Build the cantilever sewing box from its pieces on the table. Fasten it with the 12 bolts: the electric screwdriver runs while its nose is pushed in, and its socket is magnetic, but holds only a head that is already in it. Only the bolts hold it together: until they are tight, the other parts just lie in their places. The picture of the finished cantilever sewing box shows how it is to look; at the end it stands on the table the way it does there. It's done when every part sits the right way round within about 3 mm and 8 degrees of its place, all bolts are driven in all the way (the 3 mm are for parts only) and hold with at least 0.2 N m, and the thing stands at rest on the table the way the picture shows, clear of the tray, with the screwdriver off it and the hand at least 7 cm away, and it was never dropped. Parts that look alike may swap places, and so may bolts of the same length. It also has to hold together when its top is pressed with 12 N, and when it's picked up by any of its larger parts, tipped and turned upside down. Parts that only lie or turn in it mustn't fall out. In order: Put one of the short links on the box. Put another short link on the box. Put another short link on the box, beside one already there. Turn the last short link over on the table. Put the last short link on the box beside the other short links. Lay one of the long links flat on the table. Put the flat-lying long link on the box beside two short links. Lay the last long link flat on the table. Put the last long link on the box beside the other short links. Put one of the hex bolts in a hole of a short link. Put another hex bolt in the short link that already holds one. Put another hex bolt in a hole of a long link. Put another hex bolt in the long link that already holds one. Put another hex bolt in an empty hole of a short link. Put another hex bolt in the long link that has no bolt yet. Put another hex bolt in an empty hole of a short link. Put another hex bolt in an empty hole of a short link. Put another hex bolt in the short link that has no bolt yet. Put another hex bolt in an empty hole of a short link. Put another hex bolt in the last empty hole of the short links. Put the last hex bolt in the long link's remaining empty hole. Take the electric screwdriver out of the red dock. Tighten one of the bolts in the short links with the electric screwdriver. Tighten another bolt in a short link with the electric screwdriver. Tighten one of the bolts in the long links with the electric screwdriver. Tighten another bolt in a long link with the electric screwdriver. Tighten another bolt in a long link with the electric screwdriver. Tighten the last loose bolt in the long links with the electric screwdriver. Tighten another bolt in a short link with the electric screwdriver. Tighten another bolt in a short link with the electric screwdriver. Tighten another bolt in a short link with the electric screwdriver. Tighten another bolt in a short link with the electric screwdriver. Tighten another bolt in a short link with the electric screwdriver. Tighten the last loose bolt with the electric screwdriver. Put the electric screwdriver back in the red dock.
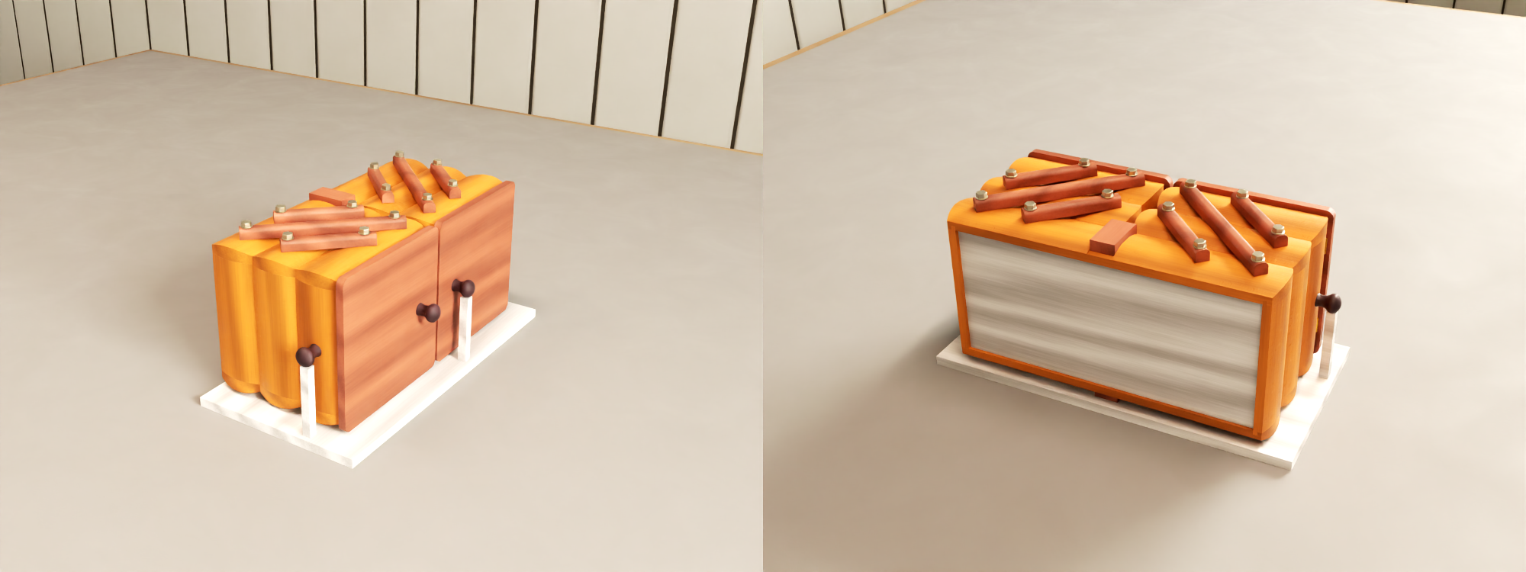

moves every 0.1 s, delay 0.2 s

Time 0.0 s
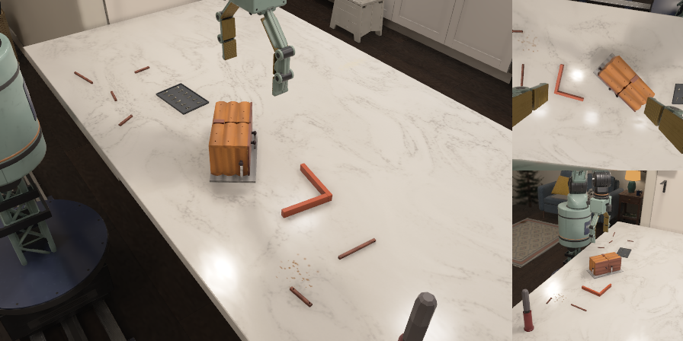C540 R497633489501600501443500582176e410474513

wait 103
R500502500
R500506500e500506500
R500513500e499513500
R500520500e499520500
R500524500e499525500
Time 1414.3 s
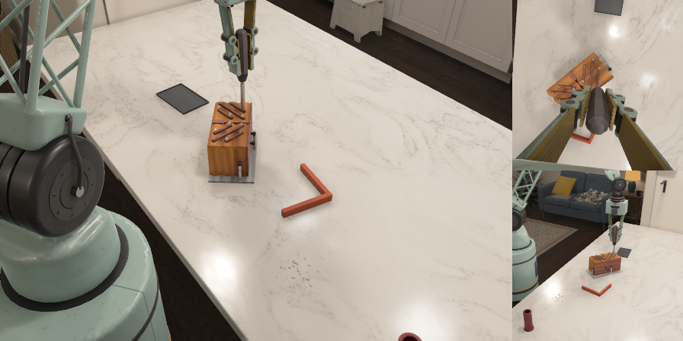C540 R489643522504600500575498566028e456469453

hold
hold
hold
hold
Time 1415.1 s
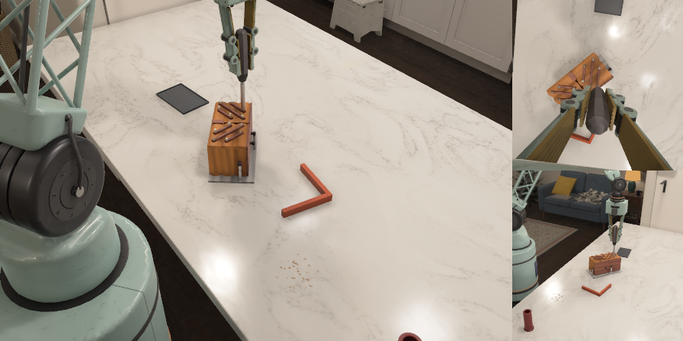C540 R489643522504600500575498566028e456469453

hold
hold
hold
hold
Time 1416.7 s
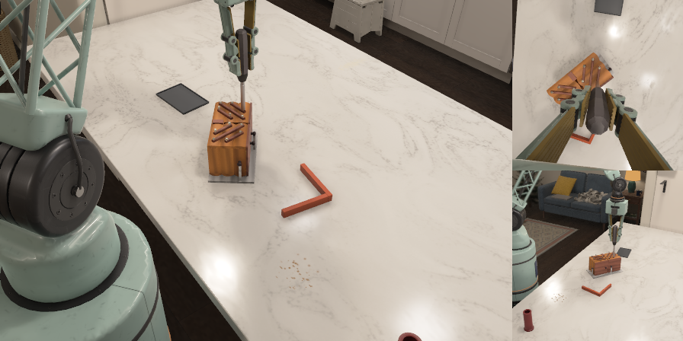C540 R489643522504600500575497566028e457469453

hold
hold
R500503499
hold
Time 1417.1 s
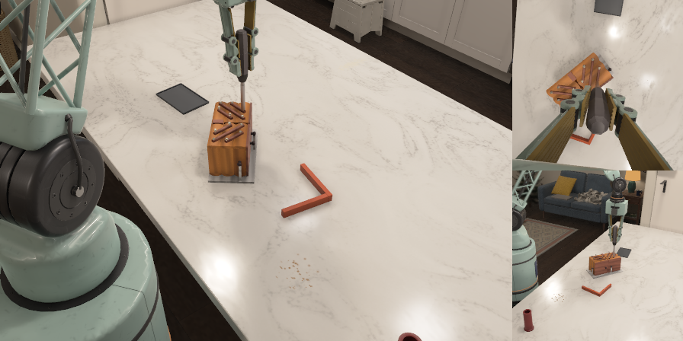C540 R489643522504600500574497567028e457469453

R500503499
hold
R500503500
hold
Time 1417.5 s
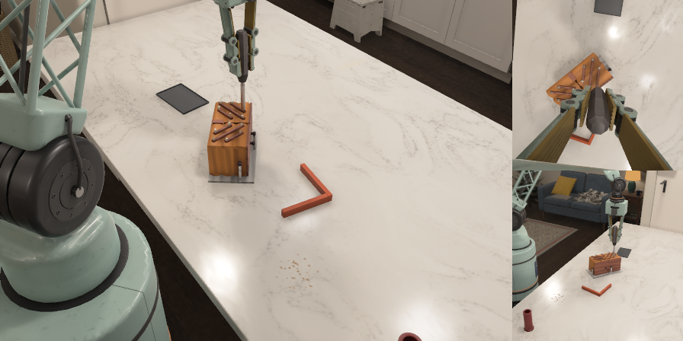C540 R489643522503600500575497566028e457469453

hold
R500503499
hold
hold
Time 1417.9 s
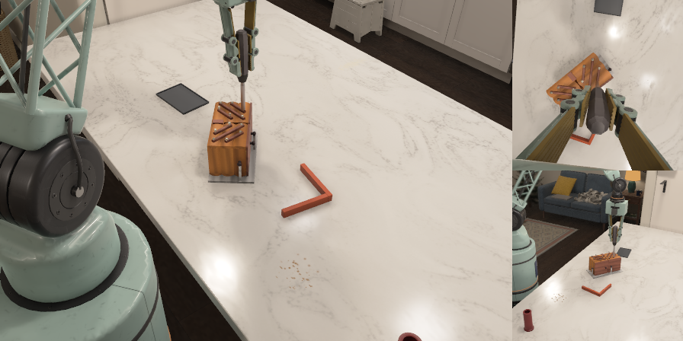C540 R489643522503600500575497566028e457469453

hold
hold
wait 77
R500501499500498500500
R500499499500497500500
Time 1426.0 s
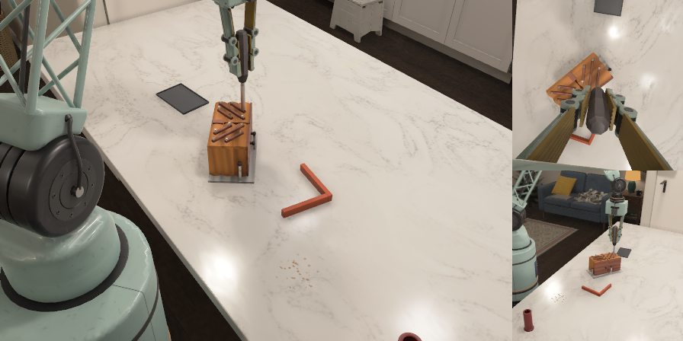C540 R489643522503600500575497566028e457469453

R500498499499496500500
R500499500499497500500
R500499500
R500498500
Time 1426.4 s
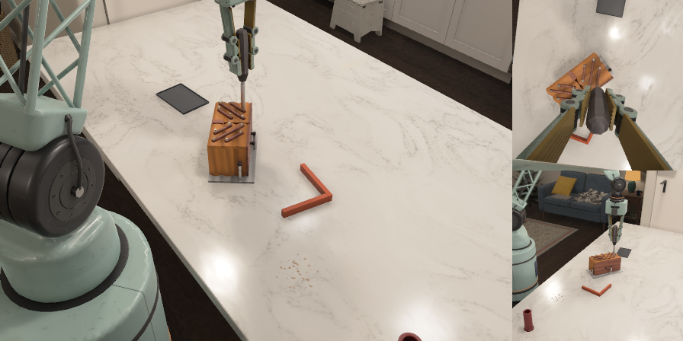C540 R489642522503600500572497569028e456469452

R500496500
R500495500
R500495500
R500496500
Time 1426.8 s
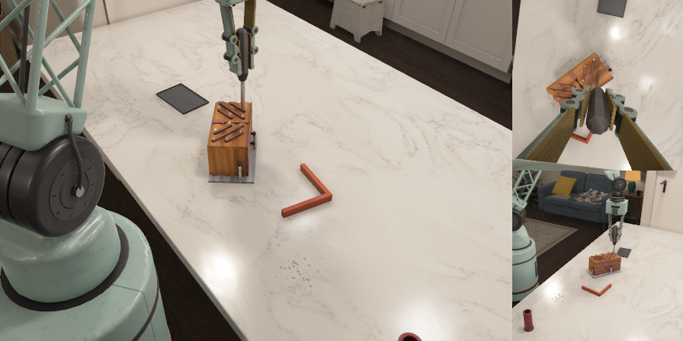C540 R489642521503600500572498570028e456468452

hold
hold
hold
hold
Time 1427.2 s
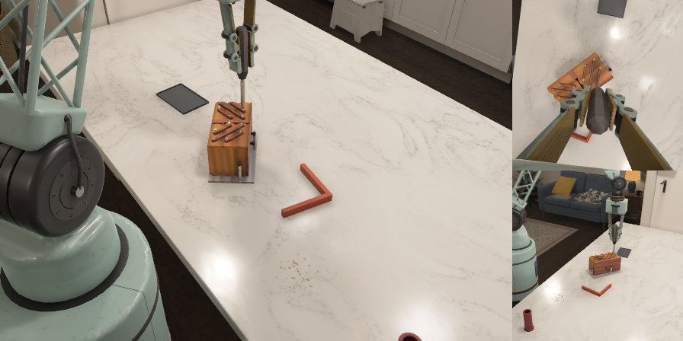C540 R489641521503600500572498570028e456468451

hold
hold
hold
hold
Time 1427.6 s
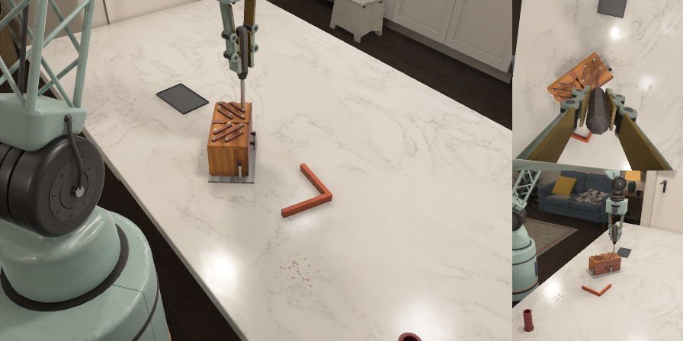C540 R489641521503600500572498570028e456468452

hold
hold
hold
hold
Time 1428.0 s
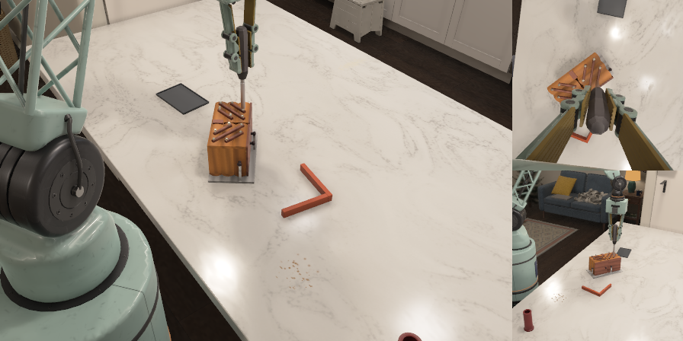C540 R489641521503600500572498570028e456468452

hold
hold
hold
hold
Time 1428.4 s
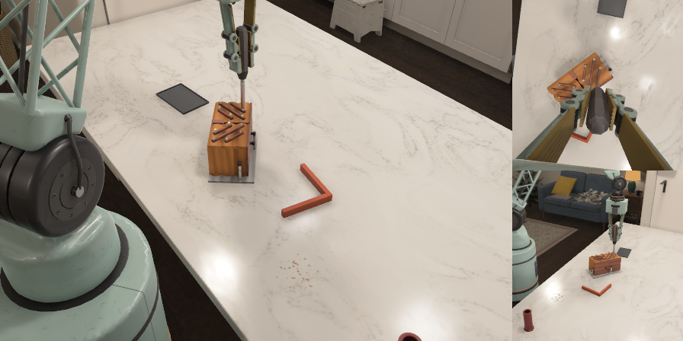C540 R489641521503600500572498570028e456468452

hold
hold
hold
hold
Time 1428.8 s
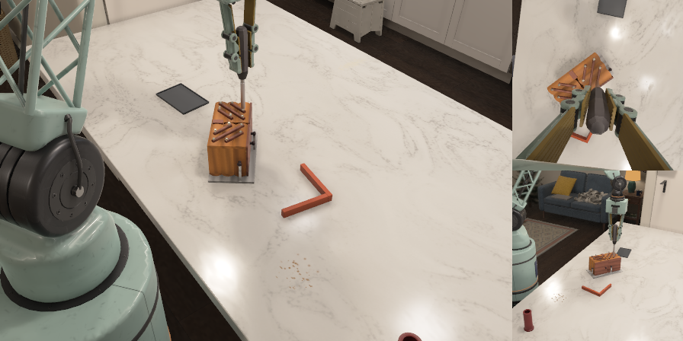C540 R489641521503600500572498570028e456468452

hold
hold
hold
hold
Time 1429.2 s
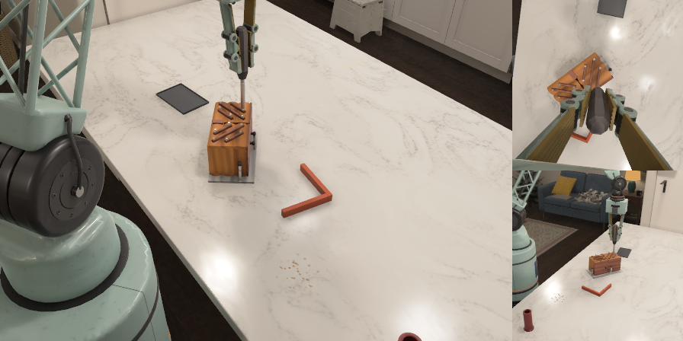C540 R489641521503600500572498570028e456468452

hold
hold
hold
hold
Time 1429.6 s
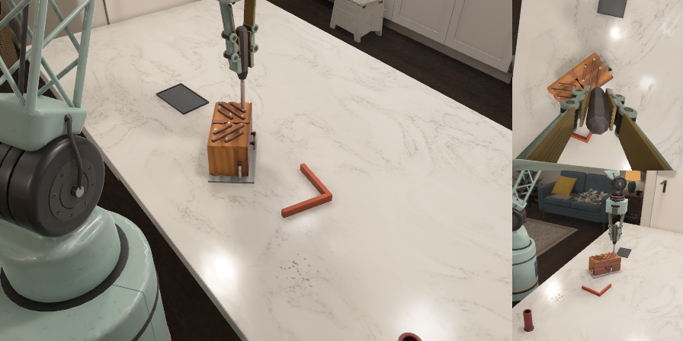C540 R489641521503600500572498570028e456468452

hold
hold
hold
hold
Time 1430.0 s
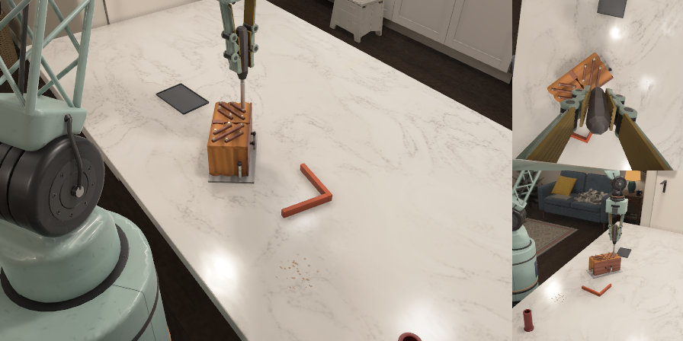C540 R489641521503600500572498570028e456468452

hold
hold
hold
hold
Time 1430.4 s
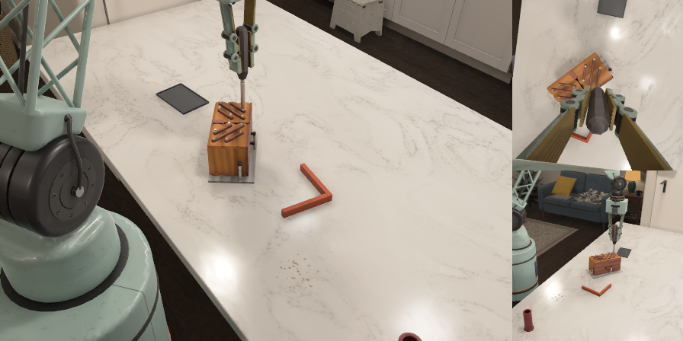C540 R489641521503600500572498570028e456468452

hold
hold
hold
hold
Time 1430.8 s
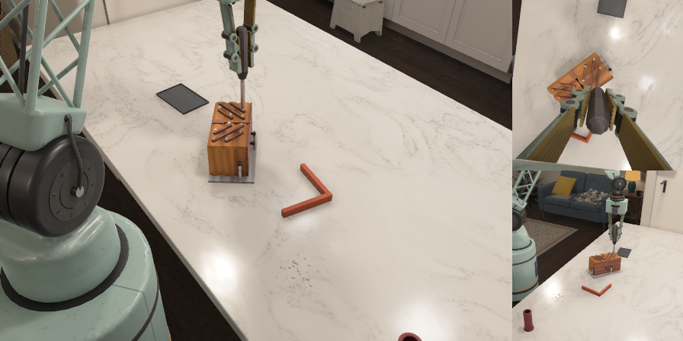C540 R489641521503600500572498570028e456468452

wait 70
R499497500
R496495500
R487495501
R478496501
R473498501
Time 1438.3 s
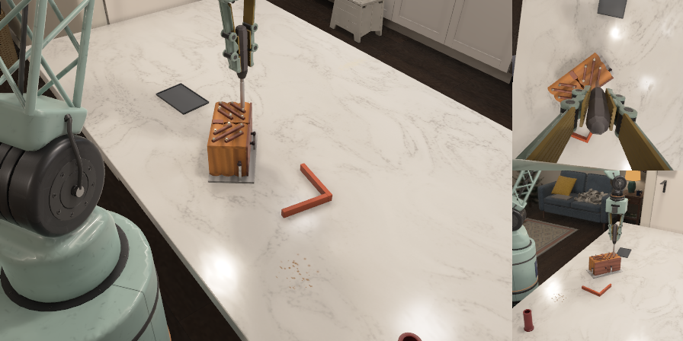C540 R489640521503600500572498570028e456468451

R472498500
R478500501
R485500500
R493501500500500502500
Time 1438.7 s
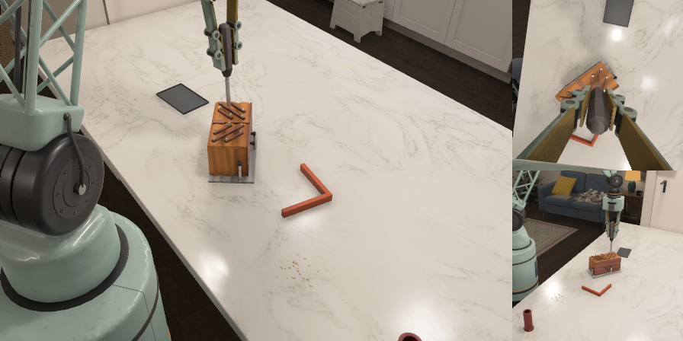C540 R477639522505600500572497570028e448466450

hold
R500501500
hold
R500501500500498500500
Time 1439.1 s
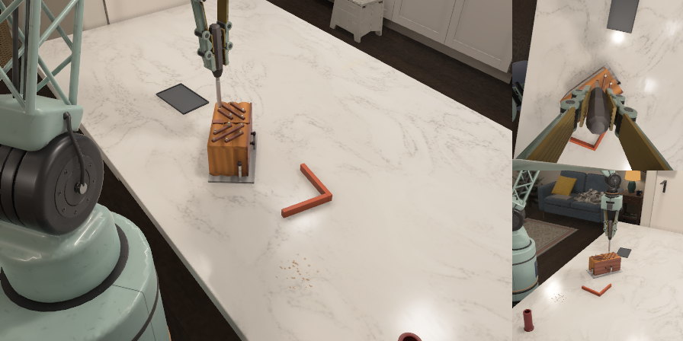C540 R474640522503600500572498570028e448466451

R500501499500494500500
R500501500500482500500
R499501500500468500500
R499501500500462500500
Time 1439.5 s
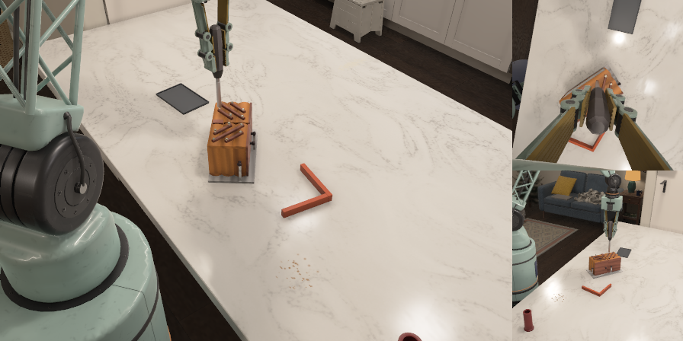C540 R474641522503600500567498575028e448466451

R499501499500461501500
R499502500500461501500
R500502500499461501500
R500502500499461501500
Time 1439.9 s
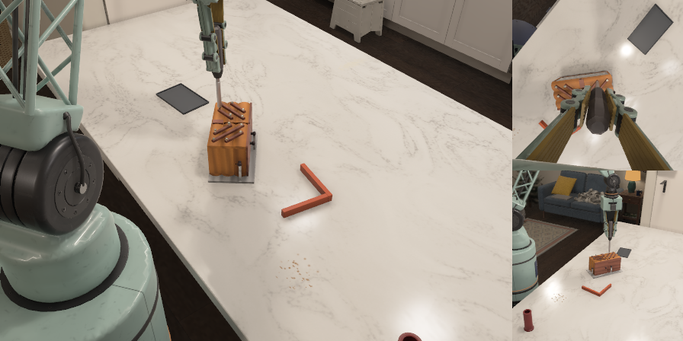C540 R474641522503600503516497599028e448466450

R500502500499461501500
R500502500500462501500
R500501500500468500500
R500501500500476500500
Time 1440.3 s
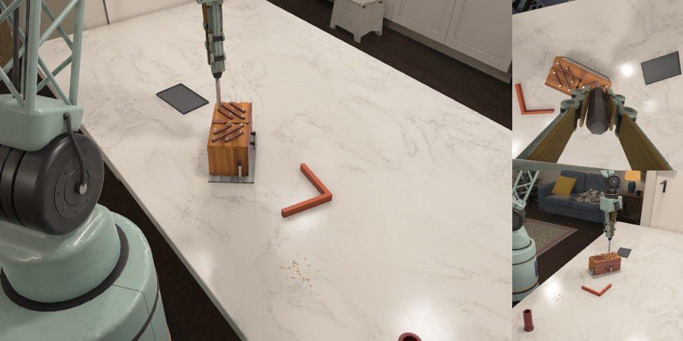C540 R474641522502600503459498591028e449466450

R500502500500486500500
hold
hold
hold
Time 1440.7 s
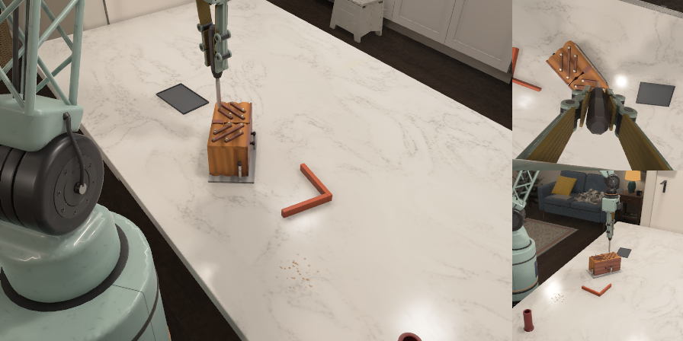C540 R474641522501600504433498574028e449466449

hold
hold
hold
hold
